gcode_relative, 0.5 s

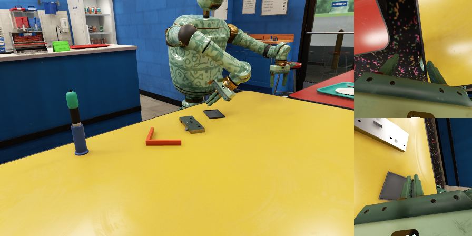R 441 -331 64, -58 -38 -72, -78 0 62, 6. L 478 253 59, -1 0 -100, -42 -91 0, 74. Base. Camera 1206 -1183 411, -72 61 -35, 65 76 -3

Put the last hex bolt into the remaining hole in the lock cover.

T1 G91 G1 X-6.7 Y-25.8 Z4.2 A23.6 B0.4 C32.7 S5.6
